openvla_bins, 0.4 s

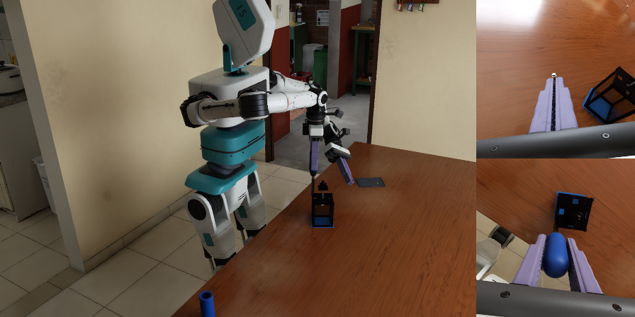R 282 21 1646, 4 91 41, -10 42 -90, 32. L 449 91 1777, 22 79 -57, -74 -24 -62, 2. Base. Camera 1700, -5 -91 -41

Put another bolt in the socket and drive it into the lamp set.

128 128 128 128 128 128 43 84 130 99 105 217 103 0 128 128 128
